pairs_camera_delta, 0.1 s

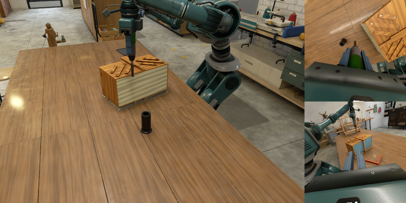R -75 -572 1476, 1 63 -77, -100 0 -1, 11. L -82 -203 870, -1 85 53, 24 -51 82, 31. Base. Camera 1373, 0 -85 -53

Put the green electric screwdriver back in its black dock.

R: position x=+0 y=+0 z=+0 | L: position x=+21 y=+42 z=-21 rotation rx=-0.1 ry=+0.1 rz=-0.1 grip=-29
